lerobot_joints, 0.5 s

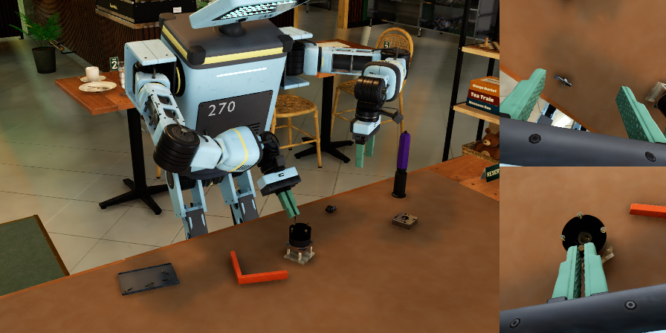R joints 94 16 -108 117 24 -91 109, 443 -17 122, 69 3 -72, 3 -100 -1, 6. L joints 106 54 -89 117 88 -90 92, 430 247 224, 0 0 -100, 50 -87 0, 80. Torso joints 465. Camera 1559 -826 870, -78 47 -40, 52 86 -1
{"right_j1.pos": 93.6, "right_j2.pos": 16.0, "right_j3.pos": -108.1, "right_j4.pos": 117.3, "right_j5.pos": 23.9, "right_j6.pos": -90.7, "right_j7.pos": 109.4, "right_grip.pos": 6, "left_j1.pos": 106.1, "left_j2.pos": 54.4, "left_j3.pos": -88.7, "left_j4.pos": 116.6, "left_j5.pos": 88.2, "left_j6.pos": -89.8, "left_j7.pos": 92.1, "left_grip.pos": 73, "t1.pos": 465.2}

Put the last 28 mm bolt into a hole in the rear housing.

{"right_j1.pos": 93.4, "right_j2.pos": 16.0, "right_j3.pos": -108.2, "right_j4.pos": 117.2, "right_j5.pos": 23.6, "right_j6.pos": -90.6, "right_j7.pos": 109.5, "right_grip.pos": 3, "left_j1.pos": 106.1, "left_j2.pos": 54.3, "left_j3.pos": -88.7, "left_j4.pos": 116.5, "left_j5.pos": 88.2, "left_j6.pos": -89.8, "left_j7.pos": 92.0, "left_grip.pos": 73, "t1.pos": 465.1}
